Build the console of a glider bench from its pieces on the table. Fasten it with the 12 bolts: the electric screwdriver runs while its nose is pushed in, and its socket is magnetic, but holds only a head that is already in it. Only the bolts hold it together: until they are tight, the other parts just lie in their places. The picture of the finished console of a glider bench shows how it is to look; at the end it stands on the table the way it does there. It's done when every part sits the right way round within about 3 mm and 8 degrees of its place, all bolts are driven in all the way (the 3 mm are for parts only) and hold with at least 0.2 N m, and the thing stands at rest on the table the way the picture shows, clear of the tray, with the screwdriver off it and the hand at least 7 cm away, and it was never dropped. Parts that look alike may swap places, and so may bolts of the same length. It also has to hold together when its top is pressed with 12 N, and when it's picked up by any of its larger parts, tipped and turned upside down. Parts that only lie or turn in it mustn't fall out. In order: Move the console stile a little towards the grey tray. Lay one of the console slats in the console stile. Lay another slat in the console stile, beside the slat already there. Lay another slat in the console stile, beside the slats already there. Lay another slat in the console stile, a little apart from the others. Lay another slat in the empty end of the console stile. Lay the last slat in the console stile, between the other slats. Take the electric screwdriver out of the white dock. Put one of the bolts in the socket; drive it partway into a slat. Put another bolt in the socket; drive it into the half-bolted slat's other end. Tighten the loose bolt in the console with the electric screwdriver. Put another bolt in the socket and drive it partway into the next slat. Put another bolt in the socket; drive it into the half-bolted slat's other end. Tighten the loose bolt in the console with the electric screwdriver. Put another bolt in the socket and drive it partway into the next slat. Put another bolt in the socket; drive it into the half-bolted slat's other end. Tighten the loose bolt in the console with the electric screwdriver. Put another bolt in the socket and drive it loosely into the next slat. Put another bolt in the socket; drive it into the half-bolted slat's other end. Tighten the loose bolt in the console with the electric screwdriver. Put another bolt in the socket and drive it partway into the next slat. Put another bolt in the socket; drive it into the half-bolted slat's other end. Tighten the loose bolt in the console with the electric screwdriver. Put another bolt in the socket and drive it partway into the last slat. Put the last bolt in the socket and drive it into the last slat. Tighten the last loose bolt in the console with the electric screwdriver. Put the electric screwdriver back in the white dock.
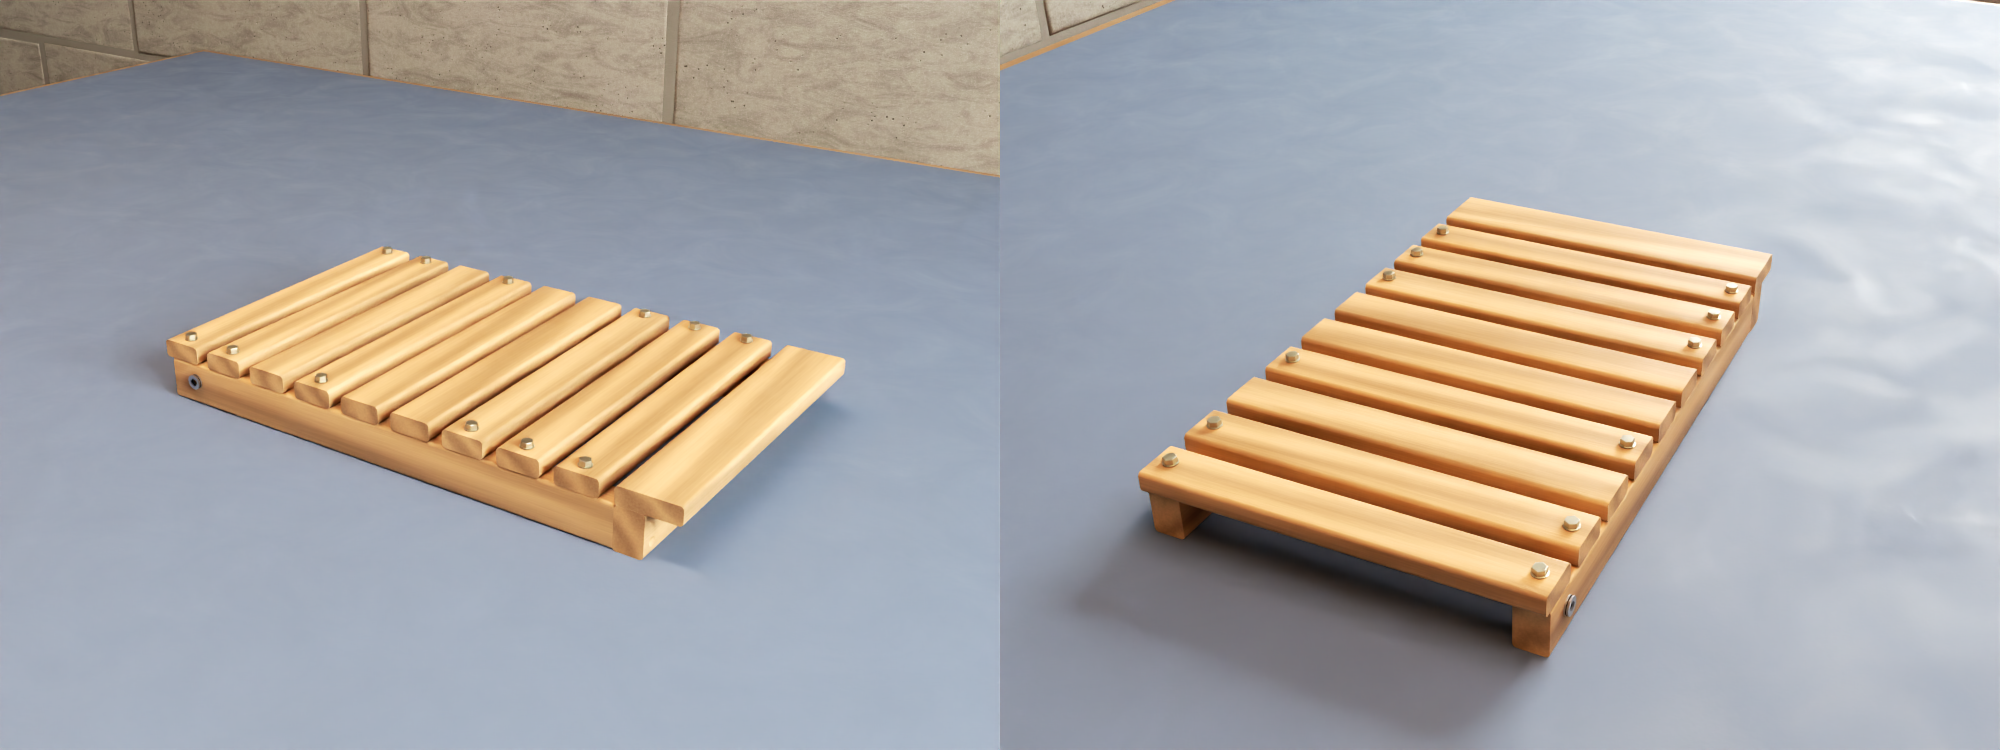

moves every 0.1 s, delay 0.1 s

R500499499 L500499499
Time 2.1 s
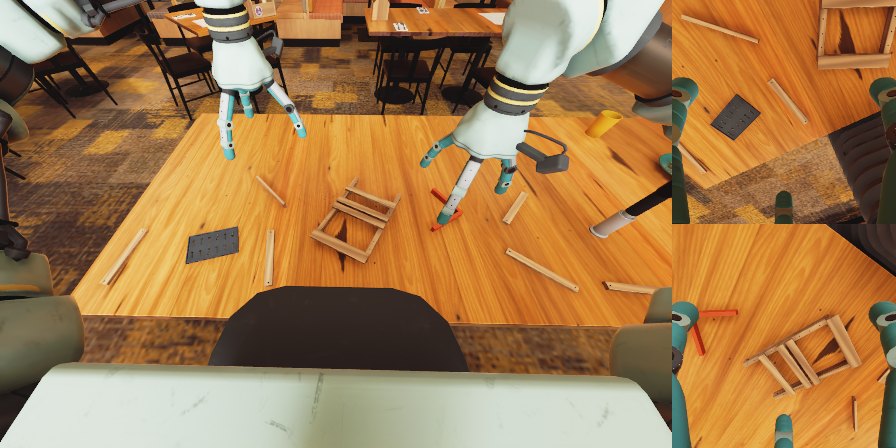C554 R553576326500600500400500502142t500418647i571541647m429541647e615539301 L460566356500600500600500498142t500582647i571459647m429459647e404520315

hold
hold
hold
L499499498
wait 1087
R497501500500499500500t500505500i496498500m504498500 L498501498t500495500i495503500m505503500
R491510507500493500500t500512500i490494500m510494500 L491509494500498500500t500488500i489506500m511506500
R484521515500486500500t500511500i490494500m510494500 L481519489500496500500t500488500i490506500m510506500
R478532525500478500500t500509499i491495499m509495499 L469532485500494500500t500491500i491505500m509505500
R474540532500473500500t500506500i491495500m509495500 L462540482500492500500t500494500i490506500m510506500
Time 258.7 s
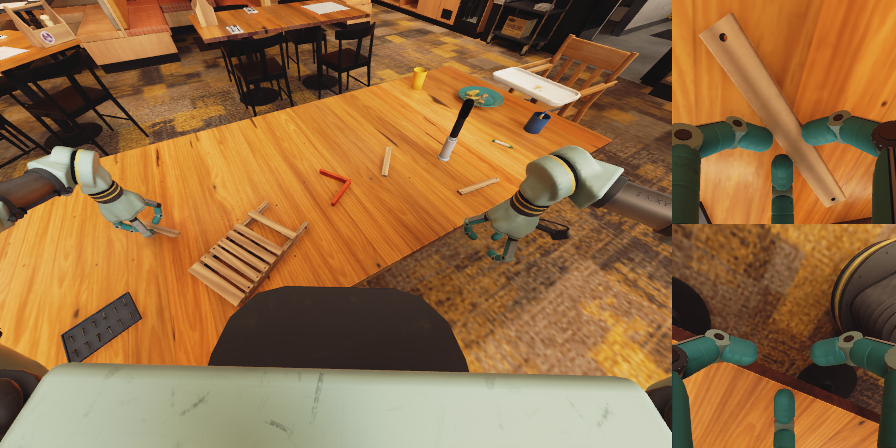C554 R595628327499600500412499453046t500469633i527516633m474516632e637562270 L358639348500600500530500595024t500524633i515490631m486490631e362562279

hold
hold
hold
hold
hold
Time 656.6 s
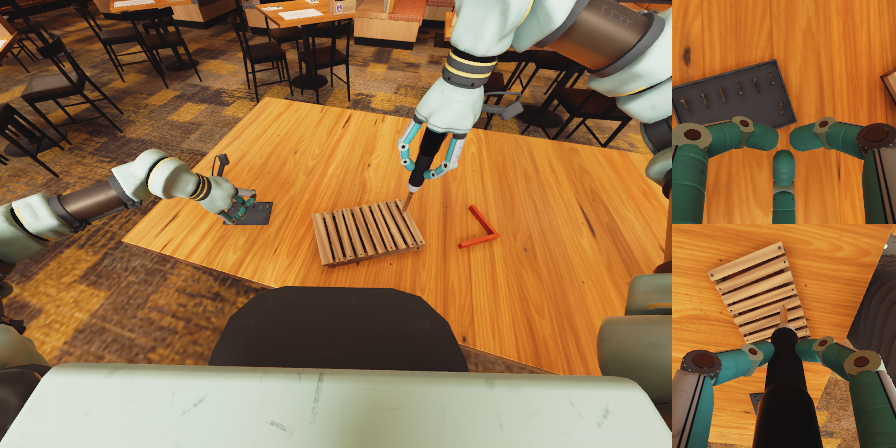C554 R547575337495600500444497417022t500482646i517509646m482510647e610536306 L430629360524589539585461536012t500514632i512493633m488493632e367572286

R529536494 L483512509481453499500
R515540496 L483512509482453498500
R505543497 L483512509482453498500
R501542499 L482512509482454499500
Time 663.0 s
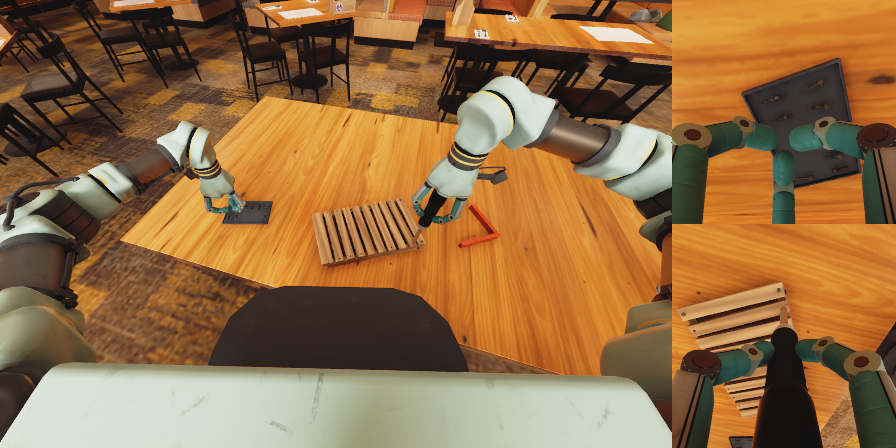C555 R554605336495600500448497414022t500482646i517510646m482510647e617555300 L415640366500600500483500599012t500514632i512493633m488493632e383575303

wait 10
R500497499
hold
hold
R499499499
R499500499
R499501499
hold
hold
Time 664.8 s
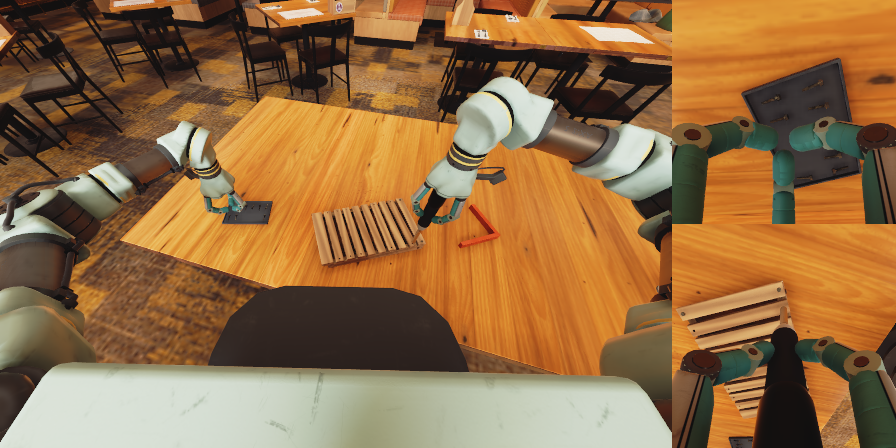C554 R554606336495600500448498414022t500483646i517510646m482510647e617556301 L415640366500600500483500599012t500514632i512493633m488493632e383575303

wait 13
R500499498
R499499498
R499499497
R498499497
R498499498
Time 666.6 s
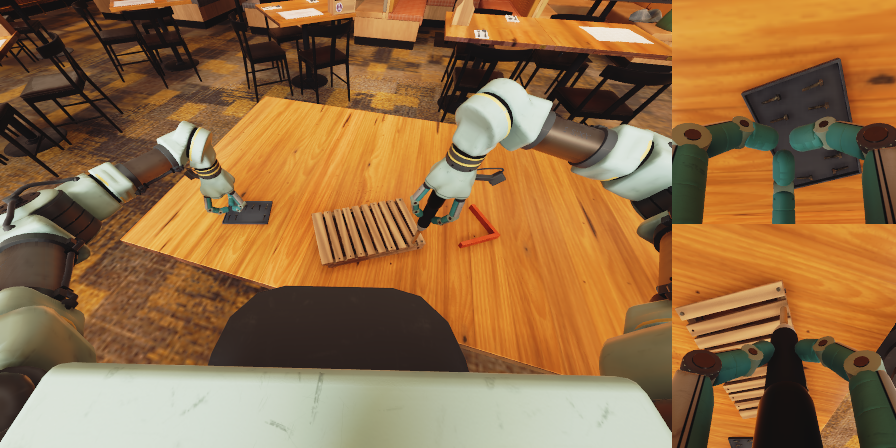C554 R553606335495600500448498414022t500482646i517509646m482510647e617556301 L415640366500600500483500599012t500514632i512493633m488493632e383575303

hold
hold
hold
hold
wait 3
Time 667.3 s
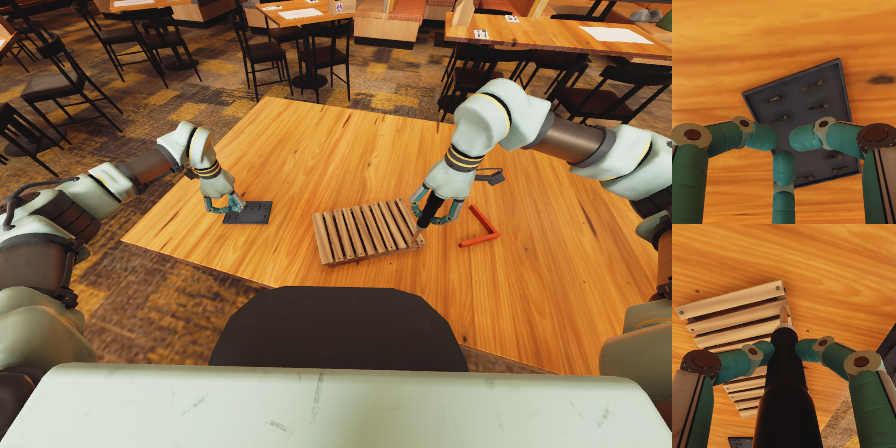C554 R553606335495600500448498414022t500482646i517509646m482510647e617556301 L415640366500600500483500599012t500514632i512493633m488493632e383575304

hold
Ri473488483
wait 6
R500500499
R502501499
R502502500
R502504500
R501505499
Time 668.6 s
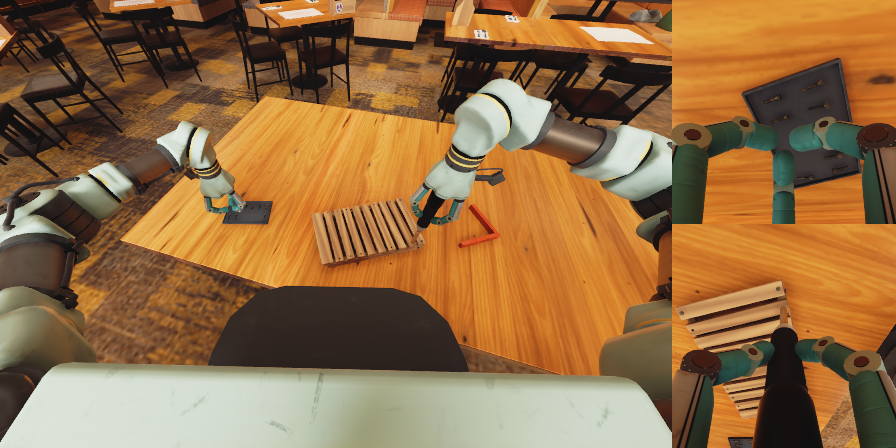C554 R553607336495600500448498414022t500483646i517510646m482510647e617556301 L415640366500600500483500599012t500514632i512493633m488493632e383575304

R501505498t500518491
R500505498
hold
R500504499
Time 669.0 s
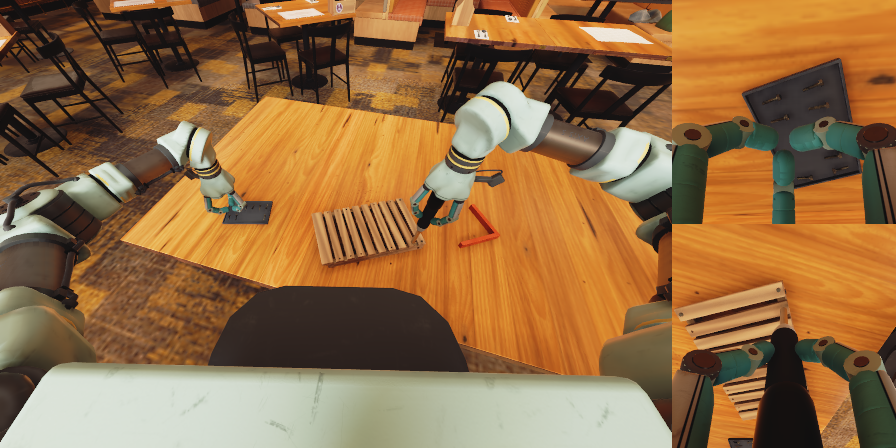C554 R553607336495600501448498414022t500483646i517510646m482510647e617557301 L415640366500600500483500599012t500514632i512493633m488493632e383575304

hold
hold
R501504499
hold
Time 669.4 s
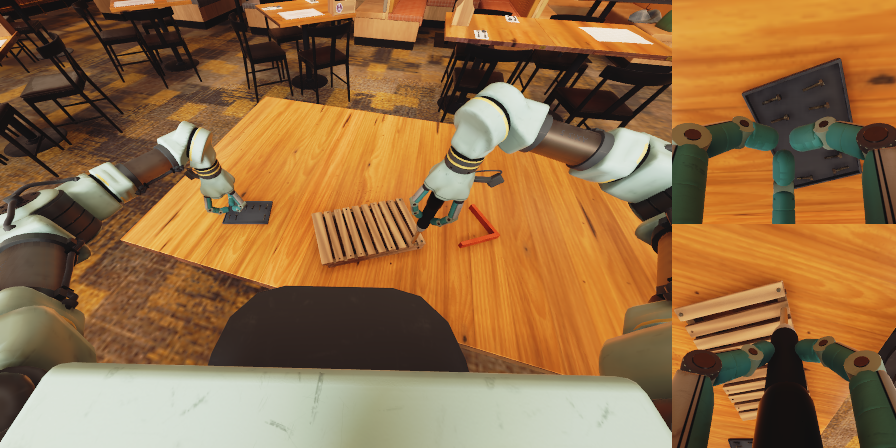C554 R553608336495600500448498414022t500483646i517510646m482510647e617557301 L415640366500600500483500599012t500514632i512493633m488493632e383575304

hold
hold
hold
R500503499
